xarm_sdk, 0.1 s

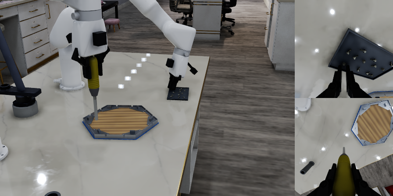R 422 -239 300, -1 0 -100, 50 86 -1, 34. L 569 367 34, -23 -15 -96, 54 -84 0, 10. Camera 814 -1153 620, -22 89 -39, 97 23 -2
right.set_servo_cartesian([422.4, -238.8, 299.5, -179.7, -0.2, 149.9])
right.set_gripper_position(325)
left.set_servo_cartesian([569.1, 367.4, 34.4, 179.9, 16.2, 32.6])
left.set_gripper_position(96)

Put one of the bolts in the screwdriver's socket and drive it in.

right.set_servo_cartesian([422.4, -238.7, 300.5, -179.7, -0.2, 149.9])
right.set_gripper_position(3)
left.set_servo_cartesian([570.1, 367.4, 30.4, 179.9, 16.1, 32.4])
